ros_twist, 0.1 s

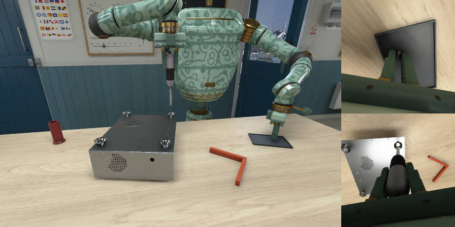R 347 -253 313, 1 0 -100, 6 100 0, 31. L 436 196 16, 0 0 -100, 66 -75 0, 12. Base. Camera 980 -355 364, -92 15 -35, 16 99 -1

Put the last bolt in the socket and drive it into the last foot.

right_twist: {linear: {x: 0.000, y: 0.000, z: 0.000}, angular: {x: 0.00, y: 0.00, z: 0.00}}
right_gripper: {position: 0.000}
left_twist: {linear: {x: -0.006, y: -0.007, z: -0.005}, angular: {x: 0.00, y: 0.00, z: 0.00}}
left_gripper: {position: 0.012}
cmd_vel: {linear: {x: 0.000, y: 0.000}, angular: {z: 0.00}}
